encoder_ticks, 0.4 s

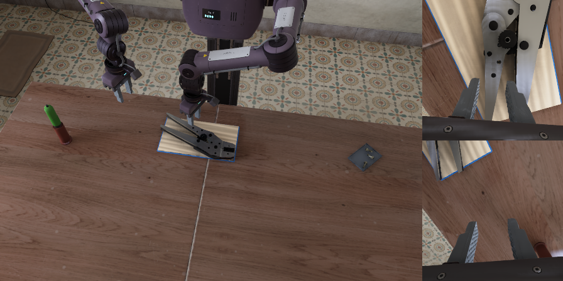R joints 126 62 -122 117 -83 14 74, 421 -294 259, 0 0 -100, 92 -39 0, 38. L joints 89 0 -109 96 -71 -3 71, 359 -67 96, 0 0 -100, 91 -42 0, 33. Torso joints 746. Base. Camera 1210 116 1170, -57 -8 -81, -15 99 1
3484,2754,658,3377,1102,2213,2889,38,3059,2047,808,3136,1238,2013,2850,33,746,0,0,2048

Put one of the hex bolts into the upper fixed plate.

3484,2753,659,3377,1102,2213,2890,38,3067,2104,807,3172,1247,2009,2826,40,746,0,0,2048
